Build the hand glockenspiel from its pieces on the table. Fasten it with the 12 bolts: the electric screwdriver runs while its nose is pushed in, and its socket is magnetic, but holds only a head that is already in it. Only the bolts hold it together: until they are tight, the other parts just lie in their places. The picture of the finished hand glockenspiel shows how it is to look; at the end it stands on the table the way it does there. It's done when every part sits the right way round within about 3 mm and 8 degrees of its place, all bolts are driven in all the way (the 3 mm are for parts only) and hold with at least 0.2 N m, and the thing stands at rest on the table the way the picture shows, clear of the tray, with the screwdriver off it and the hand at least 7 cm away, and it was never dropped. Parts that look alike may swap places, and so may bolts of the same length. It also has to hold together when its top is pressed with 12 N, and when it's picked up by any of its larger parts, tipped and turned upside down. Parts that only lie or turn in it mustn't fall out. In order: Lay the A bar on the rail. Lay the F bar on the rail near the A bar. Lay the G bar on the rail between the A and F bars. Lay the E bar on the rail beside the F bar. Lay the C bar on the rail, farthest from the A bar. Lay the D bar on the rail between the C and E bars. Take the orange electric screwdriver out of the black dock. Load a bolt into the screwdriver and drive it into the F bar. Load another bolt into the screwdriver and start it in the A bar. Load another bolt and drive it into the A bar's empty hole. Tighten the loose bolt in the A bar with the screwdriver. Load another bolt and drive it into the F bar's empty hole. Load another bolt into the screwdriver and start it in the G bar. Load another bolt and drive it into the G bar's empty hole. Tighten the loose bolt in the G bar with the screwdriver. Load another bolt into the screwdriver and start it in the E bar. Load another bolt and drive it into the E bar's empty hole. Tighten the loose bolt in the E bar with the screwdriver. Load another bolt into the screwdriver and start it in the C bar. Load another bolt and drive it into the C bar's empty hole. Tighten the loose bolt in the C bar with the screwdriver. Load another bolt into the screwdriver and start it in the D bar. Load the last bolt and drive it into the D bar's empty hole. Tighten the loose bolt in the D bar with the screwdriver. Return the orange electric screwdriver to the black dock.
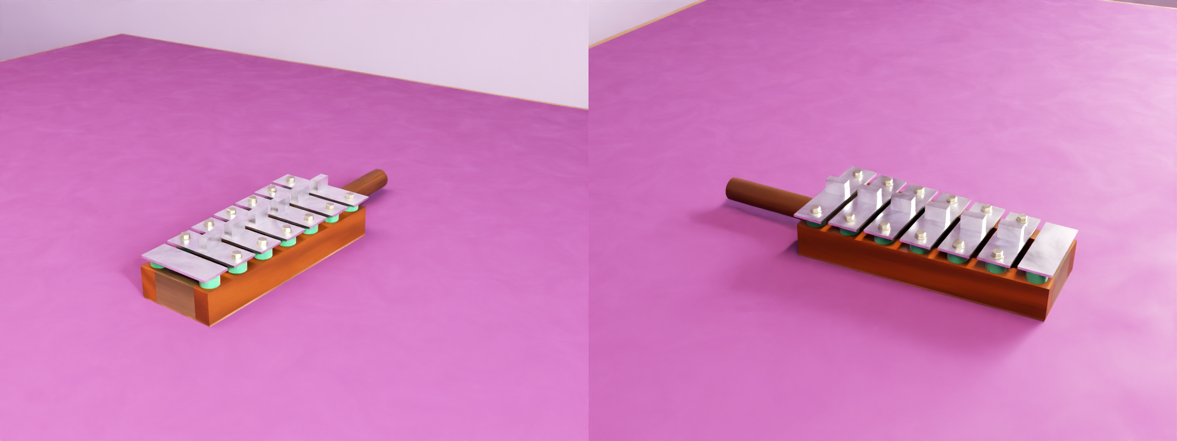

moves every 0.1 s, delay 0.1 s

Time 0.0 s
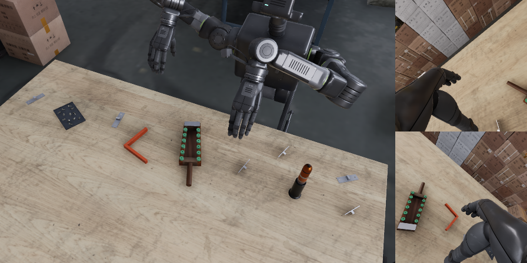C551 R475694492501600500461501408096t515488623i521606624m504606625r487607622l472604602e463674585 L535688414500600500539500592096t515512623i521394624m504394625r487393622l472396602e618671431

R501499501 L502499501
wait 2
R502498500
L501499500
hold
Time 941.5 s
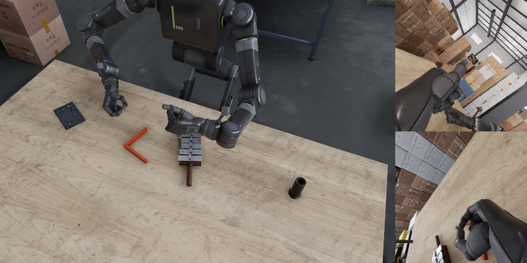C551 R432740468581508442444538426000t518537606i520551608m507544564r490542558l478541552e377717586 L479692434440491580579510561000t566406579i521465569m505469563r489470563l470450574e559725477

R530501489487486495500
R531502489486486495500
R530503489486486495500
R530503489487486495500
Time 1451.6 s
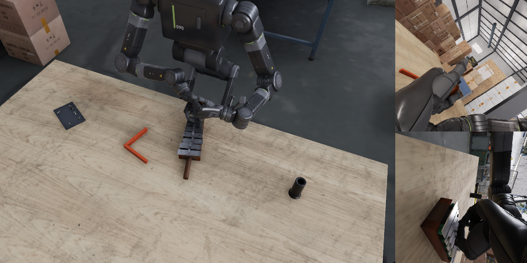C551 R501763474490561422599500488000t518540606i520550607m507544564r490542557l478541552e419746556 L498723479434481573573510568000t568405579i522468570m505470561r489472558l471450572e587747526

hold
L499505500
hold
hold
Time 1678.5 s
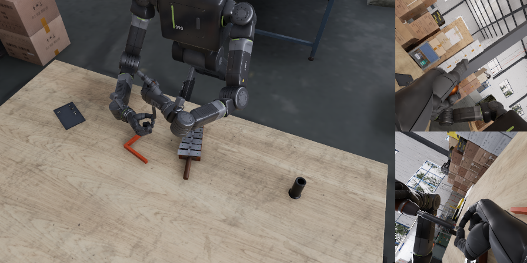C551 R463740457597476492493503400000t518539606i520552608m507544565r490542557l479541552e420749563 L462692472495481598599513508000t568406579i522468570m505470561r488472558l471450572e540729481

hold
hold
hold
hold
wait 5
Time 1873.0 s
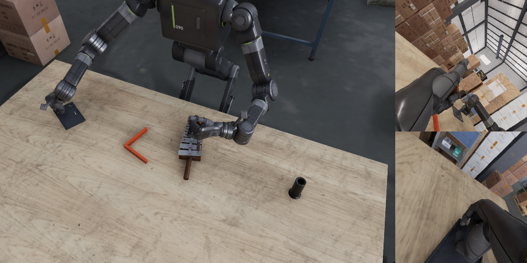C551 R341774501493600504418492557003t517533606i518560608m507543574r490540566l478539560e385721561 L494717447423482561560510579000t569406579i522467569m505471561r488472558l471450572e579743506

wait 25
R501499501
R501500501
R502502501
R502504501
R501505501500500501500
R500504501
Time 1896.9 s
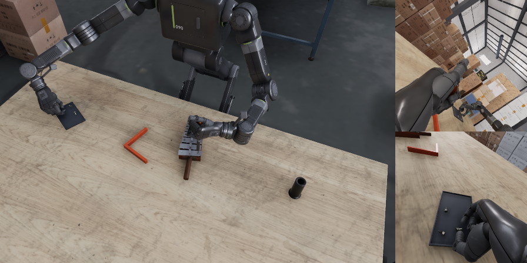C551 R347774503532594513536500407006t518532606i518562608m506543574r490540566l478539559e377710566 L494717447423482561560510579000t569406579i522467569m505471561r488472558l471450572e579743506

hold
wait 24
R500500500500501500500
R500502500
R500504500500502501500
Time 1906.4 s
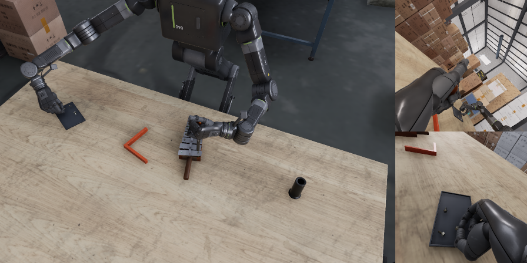C551 R347774503532594512534501406000t518538606i520552608m506544565r490542558l478541552e377711568 L494717447423482561560510579000t569406579i522467569m505471561r488472558l471450572e579743506

R507491499500500498500 L501489507500503499500
R514484495501501495500 L502481513500506500500e509494495
R523478491502501491500 L502473519499509500500
R535475486503502486500e499500503 L503463526499512500500
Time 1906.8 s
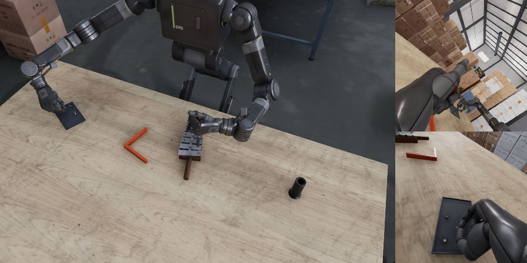C551 R353768501539591513533500406000t518538606i520552608m506544565r490542558l478541552e376711570 L494711452428482567566510574000t569406579i522467569m505471561r488472558l471450572e582741504

R544476483504502483500 L503458531500514499500
R549477482505502481500 L503461536500515499500
R550476480504502481500 L502468540499515500500
R549477481504502481500 L503478543500515500500
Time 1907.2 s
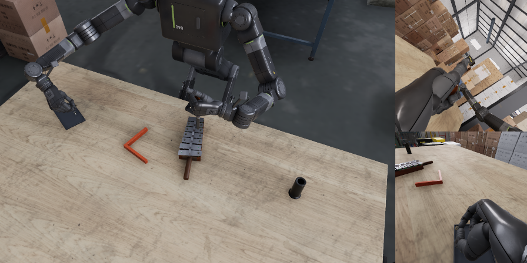C551 R372758494560578517530498405000t518538606i520551608m506544565r490542558l478541552e377713570 L496696466442482580580509560000t569406579i522467569m505471561r488472558l471450572e585737501

R548479481505502480500 L504486545500515500500
R549481481505502480500e508511494 L504492543500514500500
R551482481504503481500 L503494538499512500500
R553487480504503481500 L503495528499509500500e505498503
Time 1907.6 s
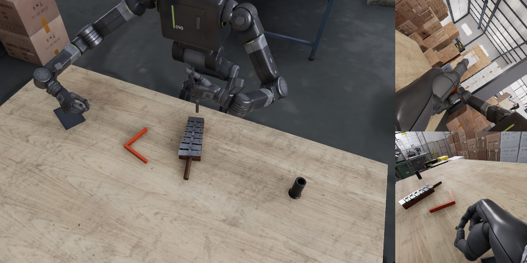C551 R393750486579558519526497404000t518538606i520551608m506544565r490542558l478541552e380718568 L498692483458482589590509544000t569406579i522467569m505471561r488472558l471450572e588737503

R553491479504502480500 L502497519499506500500
R553495478505502480500 L502499509
R553496477505502481500
R553496477504503482500
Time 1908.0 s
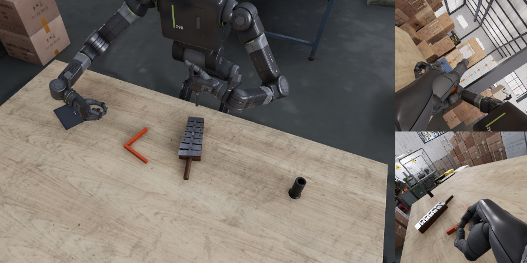C551 R415746476592533520522496403000t518538606i520551608m506544565r490542558l478541552e388726563 L498692488463482591592509539000t569406579i522467569m505471561r488472558l471450572e589737504

R554496478504503481500e523521489
R555496480504503481500
R554496481505502481500
R553495481505502481500
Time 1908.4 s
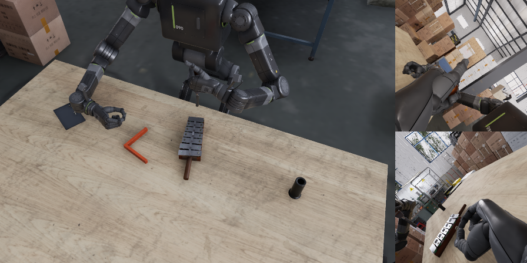C551 R439744466598503518518497402000t518538606i520551608m506544565r490542558l478541552e399734558 L498692488463482591592509539000t569406579i522467569m505471561r488472558l471450572e589737504

R554495481504503481500
R551496483504503483500
R546496485504502484500e532513490
R533497489503502488500
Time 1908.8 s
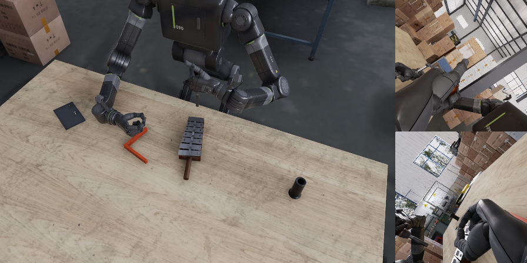C551 R459741459597478514515499401000t518538606i520551608m506544565r490542558l478541552e413741553 L499692488463482591592509539000t569406579i522467569m505471561r488472558l471450572e589737504

R521498493502501492500
R509499497
Rt501503499
hold
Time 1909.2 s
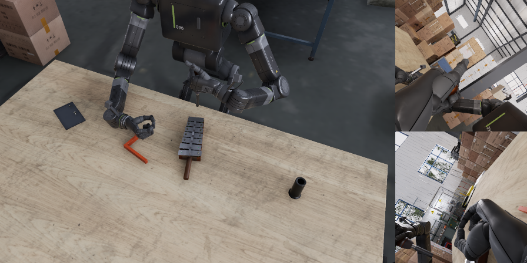C551 R463741457596474513514500401000t518538606i520551608m506544565r490542558l478541552e418743552 L499692488463482591592509539000t569406579i522467569m505471561r488472558l471450572e589737504

hold
R500499501t501504498i501496497
hold
hold
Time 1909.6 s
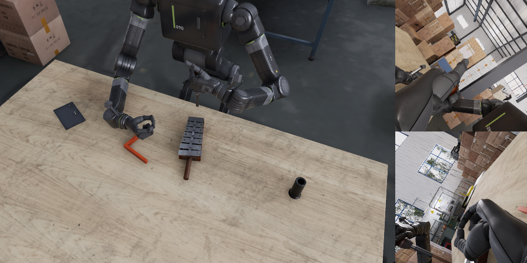C551 R463741457596474513514500401000t518538606i520551608m506544565r490542558l478541552e417743552 L499692488463482591592509539000t569406579i522467569m505471561r488472558l471450572e589737504

Rt500504498
Ri500496498
hold
hold
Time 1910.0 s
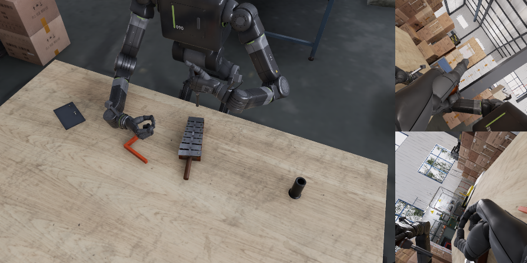C551 R463741457596474513514500401000t518538606i520551608m506544565r490542558l478541552e417743552 L499692488463482591592509539000t569406579i522467569m505471561r488472558l471450572e589737504

hold
hold
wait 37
Ri500497498
hold
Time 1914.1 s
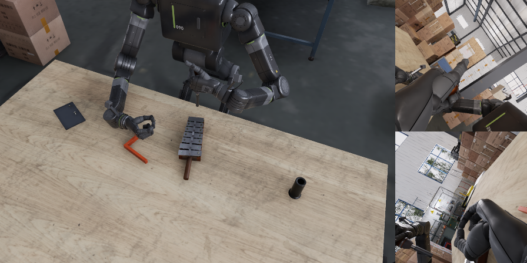C551 R463741457596474513514500401000t518538606i520551608m506544565r490542558l478541552e417743552 L499692488463482591592509539000t569406579i522467569m505471561r488472558l471450572e589737504

hold
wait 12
L498498501
L494497500
L488496498500499499500
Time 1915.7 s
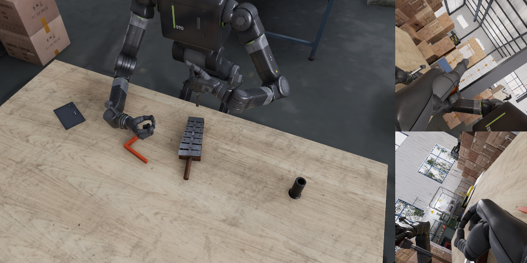C551 R463741457596474513514500401000t518538606i519551608m506544565r490542558l478541552e417743552 L498691488463482591592509539000t569406579i522467569m505471561r488472558l471450572e588737503

L479495493
L470494488500498499500
L460495483500497499500
L454497481500497498500
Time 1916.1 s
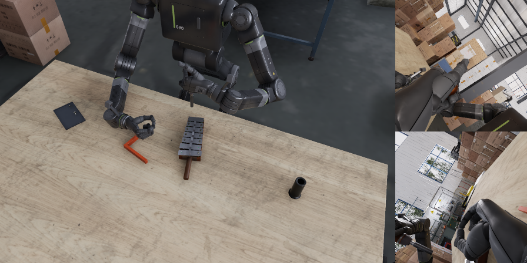C551 R463741457596474513514500401000t518538606i519551608m506544565r490542558l478541552e417743552 L489690484461482591591508540000t569406579i522467569m505471561r488472558l471450572e579737497

Rt500505497 L451499480501497498500
L451499481501496498500
L451499482501496498500
L454500483500496498500
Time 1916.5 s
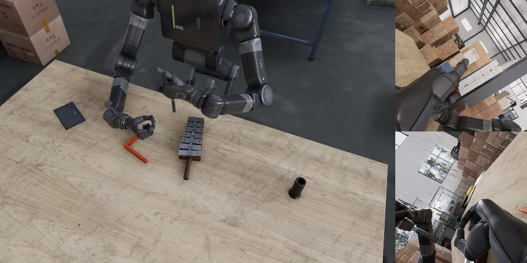C551 R463741457596474513514500401000t518538606i519551608m506544565r490542558l478541552e417743552 L469690475458481589590506544000t569406579i522467569m505471561r488472558l471450572e563736488

L461502487500497498500
L470504490500497498500
L482505494
L491506497
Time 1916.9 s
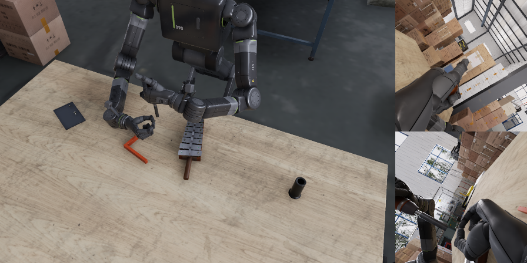C551 R463741457596474513514500401000t518538606i519551608m506544565r490542558l478541552e417743552 L454691470454481587588503547000t569406579i522467569m505471561r488472558l471450572e553734485

L497505500
R500498501 L500503500
hold
hold
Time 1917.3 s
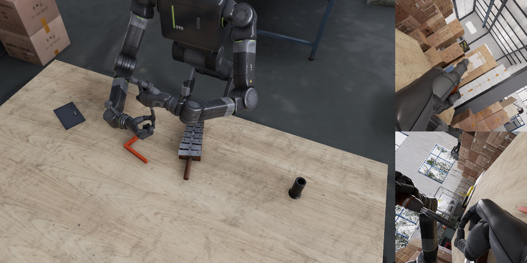C551 R463741457596474513514500401000t518538606i519551608m506544565r490542558l478541552e417743552 L453694469454481587588503547000t569406579i522467569m505471561r488472558l471450572e552735486

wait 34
R501499501499501500500
R501498502498505498500
R501496502496508496500
R501496502497507496500 L500499502
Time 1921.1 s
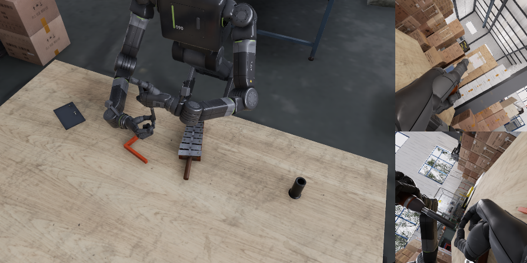C551 R463740457596472509508497400000t518538606i519551608m506544565r490542558l478541552e419745555 L453694469454481587588503548000t569406579i522467569m505471561r488472558l471450572e552735486

R501496501
hold
R501498501
R501498502500504500500
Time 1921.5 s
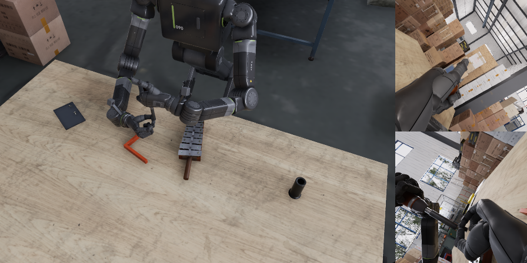C551 R463739457595470506505495400000t518538606i519551608m506544565r490542558l478541552e420746556 L453694469454481587588503548000t569406579i522467569m505471561r488472558l471450572e552735486

R501498502500507500500
R500498503500509501500
R500499502500509501500
R499499501500501500500
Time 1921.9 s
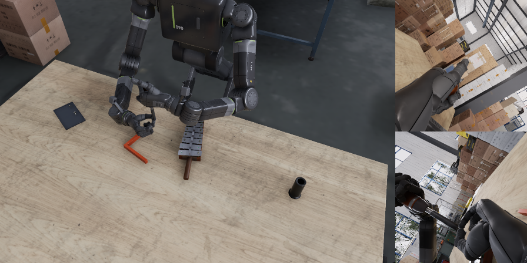C551 R463739457596471497495496400000t518538606i519552608m506544565r490542558l478541552e421749561 L453694469454481587588503548000t569406579i522467569m505471561r488472558l471450572e552735486

R500499500500492499500
R500499499499486499500
R500499498499484499500t500504498
R501498499499486500500
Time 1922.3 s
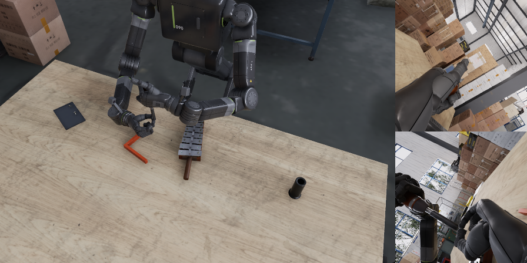C551 R463739457595470508506495400000t518538606i519552608m506544565r490542558l478541552e420745553 L453694469454481587588503548000t569406579i522467569m505471561r488472558l471450572e552735486

R501498500499491500500
R501498501500500500500
R501498502500508500500e498507515
R500498503500513501500
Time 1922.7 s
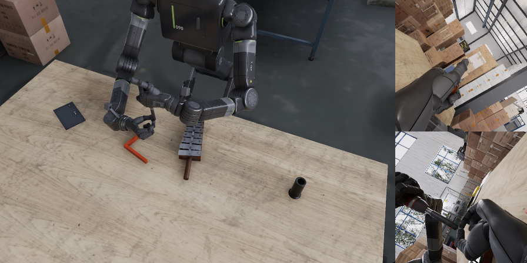C551 R463739457594470515514495401000t518538606i519552608m506544565r490542558l478541552e420744552 L453694469454482587588503548000t569406579i522467569m505471561r488472558l471450572e552735486

R500498503500512501500
R500499502500506500500
R500499500500499500500
R500500499500496500500
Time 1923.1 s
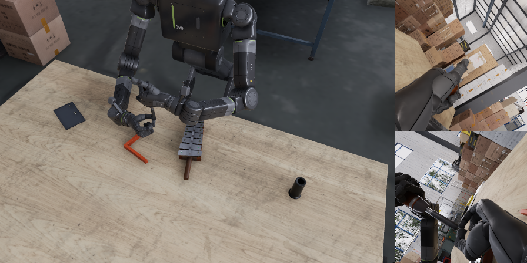C551 R463739457595470503502495400000t518538606i519552608m506544565r490542558l478541552e420746557 L453694469454482587588503548000t569406579i522467569m505471561r488472558l471450572e552735486

R500501500
R500502502500498500500
R500503502500497500500
R500504501500496500500
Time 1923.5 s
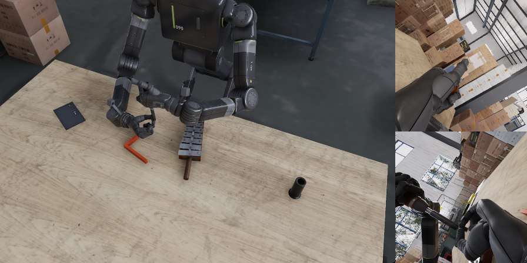C551 R463740457595470508507495400000t518538606i519552608m506544565r490542558l478541552e420745555 L453694469454481587588503548000t569406579i522467569m505471561r488472558l471450572e552735486

R501503501500496500500
R501503501499496500500
R500503500499497500500t500504498
R500502500500498500500i501496498r499501499
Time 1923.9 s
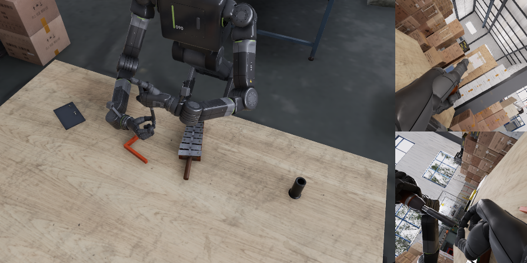C551 R463742458595470513512494401000t518539605i519551607m506544565r490542558l478541552e420744551 L453694469454481587588503547000t569406579i522467569m505471561r488472558l471450572e552735486

hold
hold
hold
R500499501
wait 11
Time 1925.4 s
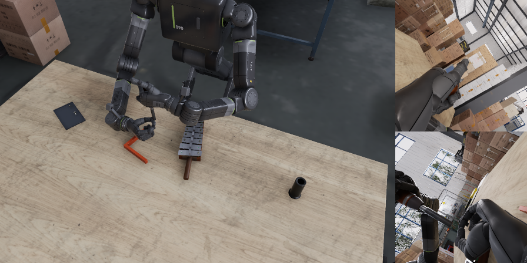C551 R463742457594470514513495401000t517539606i520550607m506544565r490543557l478541552e420743551 L453694469454481587588503548000t569406579i522467569m505471561r488472558l471450572e552735486

hold
hold
hold
hold
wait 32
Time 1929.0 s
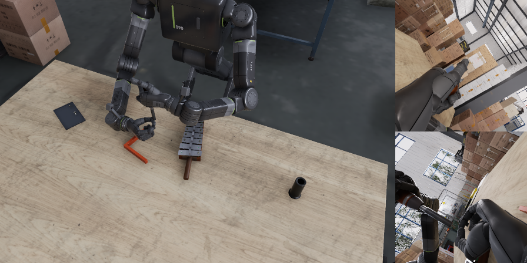C551 R463742457594470514513495401000t517539606i520550607m506544565r490543557l478541552e420743551 L453694469454481587588503548000t569406579i522467569m505471561r488472558l471450572e552735486

hold
hold
hold
hold
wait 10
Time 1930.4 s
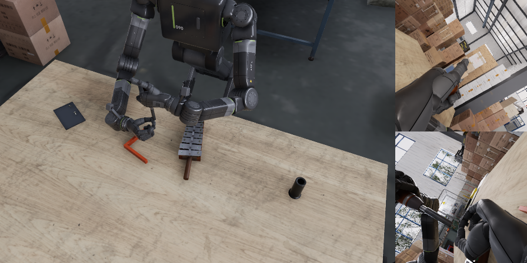C551 R463742457594470514513495401000t517539606i520550607m506544565r490543557l478541552e420743551 L453694469454481587588503548000t569406579i522467569m505471561r488472558l471450572e552735486

hold
hold
hold
hold
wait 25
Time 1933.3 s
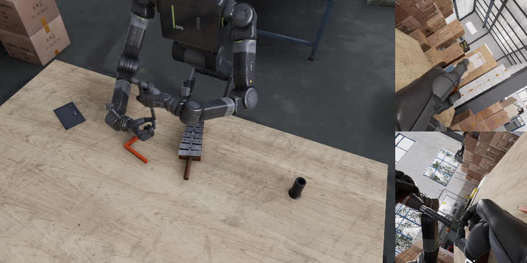C551 R463742457594470514513495401000t517539606i520550607m506544565r490543557l478541552e420743551 L453694469454481587588503548000t569406579i522467569m505471561r488472558l471450572e552735486

hold
hold
hold
hold
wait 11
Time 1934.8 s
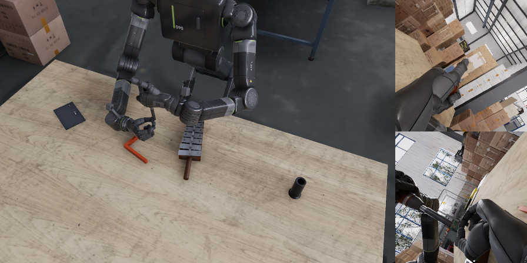C551 R463742457594470514513495401000t517539606i520550607m506544565r490543557l478541552e420743551 L453694469454481587588503548000t569406579i522467569m505471561r488472558l471450572e552735486

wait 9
R499499501 L501498501
R497499501 L502497500
R494499501499500500500 L505496498499499500500
R492499501498499501500 L510496494499496500500
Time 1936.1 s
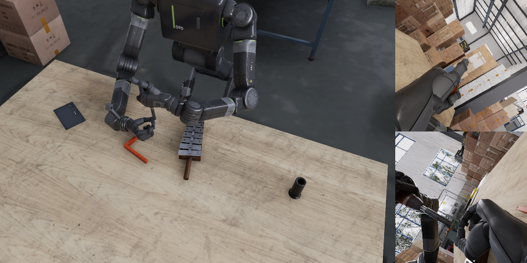C551 R462742458594470514513495401000t517539606i520550607m506544565r490543557l478541552e420743551 L454693469453482587588503548000t569406579i522467569m505471561r488472558l471450572e553735486

R492500502496497504500 L517499489499493500500
R495500506493496507500 L524504483498490501500e523503506
R500500510491494509500 L528510478498488501500
R504500512489493512500 L530519476498486501500
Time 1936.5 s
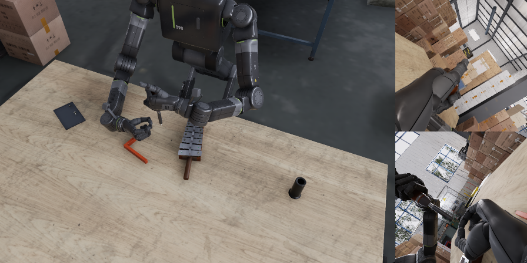C551 R460743460596480521519488403000t517539606i520550607m506544565r490543557l478541552e418741548 L462695461443482580581505559000t569406579i522467569m505471561r488472558l471450572e561736488

R507500512488492513500 L530526477498485502500
R509500513487492513500 L529531478498485502500
R511499514486492513500 L526531480498486501500
R511499515487492513500 L520529485498489501500
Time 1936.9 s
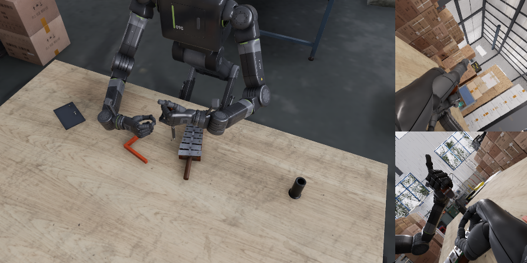C551 R464745465594502533533475409000t517539606i520550607m506544565r490543557l478541552e415739547 L473708451428482567566508574000t569406579i522467569m505471561r488472558l471450572e569741497

R511499515487492514500 L513526491498492500500
R511499515487492514500e489494500 L507521496499495500500
R511499515487492513500 L503515499
R511499515487492513500 L501509500
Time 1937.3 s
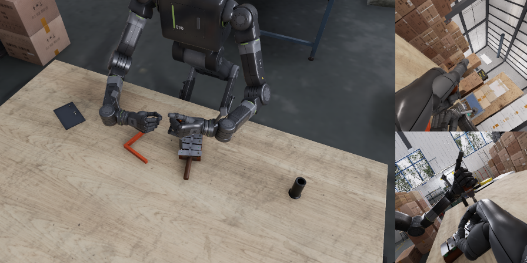C551 R468746471587527541548468418000t517539606i520550607m506544565r490543557l478541552e412737547 L477717448422483561560510579000t569406579i522467569m505471561r488472558l471450572e570744502

R511499515487492513500 L500506500
R511499514487492513500
R511501514487492513500
R512501511487491513500
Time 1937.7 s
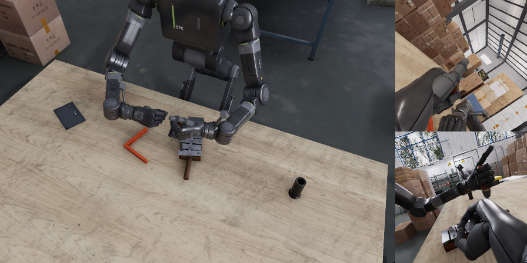C551 R472747477575550543563464431000t517539606i520550607m506544565r490543557l478541552e409735547 L477719447423483561560510579000t569406579i522467569m505471561r488472558l471450572e569745503

R513502509487491514500
R515502504487492513500
R517504501487492513500
R518504501487492513500
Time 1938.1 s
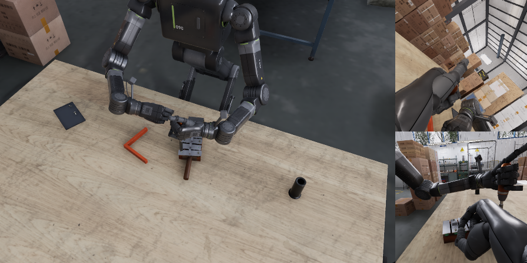C551 R478750479559570540577466446000t517539606i520550607m506544565r490543557l478541552e409733544 L477719447423483561560510579000t569406579i522467569m505471561r488472558l471450572e569745503

R517504501486492513500
R517505501487492513500
R519504500487492513500
R519504501487492514500e503490487
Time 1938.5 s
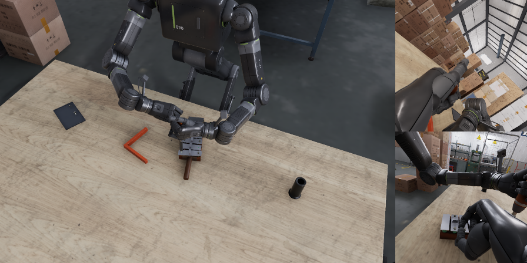C551 R485753478540586532588473461000t517539606i520550607m506544565r490543557l478541552e411730539 L477719447423483561560510579000t569406579i522467569m505471561r488472558l471450572e569745503

R517504501486493513500
R517505502486492513500
R517505502487492513500
R517505502487492513500
